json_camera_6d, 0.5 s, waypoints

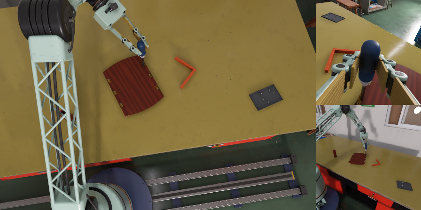R -82 -271 1169, 67 69 28, -66 72 -22, 35. Base. Camera 1235, -1 -30 -95
{"arm": {"position": [-0.082, -0.271, 1.169], "rotation": [0.348, 0.037, -0.937, -0.659, 0.720, -0.217], "gripper": 0.035}, "base": [0.000, 0.000, 0.000]}

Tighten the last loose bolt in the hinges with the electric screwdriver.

{"arm": {"position": [-0.084, -0.270, 1.166], "rotation": [0.348, 0.037, -0.937, -0.660, 0.719, -0.217], "gripper": 0.026}, "base": [0.000, 0.000, 0.000]}
